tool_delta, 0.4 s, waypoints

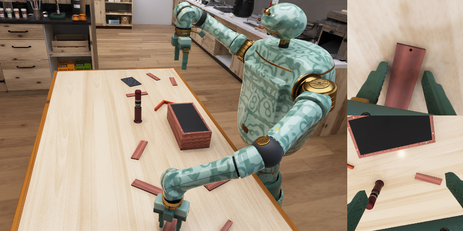R 59 401 1161, 0 100 0, 26 0 -96, 110. L 46 800 599, 0 100 0, 96 0 -29, 49. Base. Camera 1575, 4 51 86, 100 -7 0

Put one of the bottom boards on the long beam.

R500500500 L501500500500500500494
